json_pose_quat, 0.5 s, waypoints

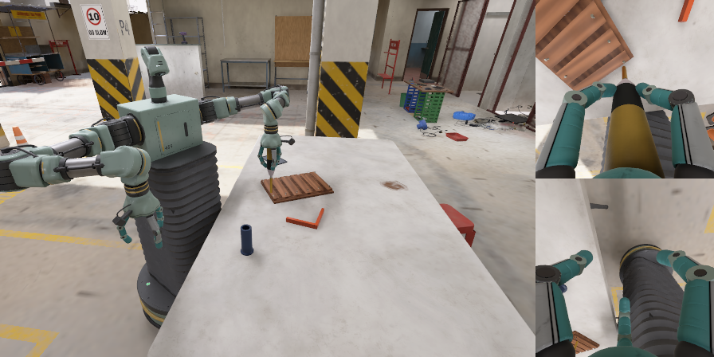R 411 -339 169, -1 0 -100, -100 7 1, 96, tips 0 -56 147, 48 28 147, -49 28 147. L 410 252 180, 3 -3 -100, 80 -60 5, 30, tips 0 25 146, 19 -10 146, -19 -12 146. Base. Camera 1095 -630 702, -55 69 -47, 78 62 0
{"right": {"position": [0.411, -0.339, 0.169], "rotation": [0.002, 0.681, -0.733, -0.003], "gripper": 0.096, "thumb": [0.000, -0.056, 0.147], "index": [0.048, 0.028, 0.147], "middle": [-0.049, 0.028, 0.147]}, "left": {"position": [0.410, 0.252, 0.180], "rotation": [0.022, 0.894, 0.447, 0.008], "gripper": 0.030, "thumb": [0.000, 0.025, 0.146], "index": [0.019, -0.010, 0.146], "middle": [-0.019, -0.012, 0.146]}, "base": [0.000, 0.000, 0.000]}

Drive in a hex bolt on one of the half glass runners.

{"right": {"rotation": [0.000, 0.681, -0.732, -0.005], "index": [0.049, 0.028, 0.147]}, "left": {"position": [0.413, 0.267, 0.168], "rotation": [0.061, 0.893, 0.446, 0.011], "gripper": 0.015, "thumb": [-0.001, -0.007, 0.128], "index": [-0.018, 0.013, 0.114], "middle": [0.019, 0.010, 0.114]}}
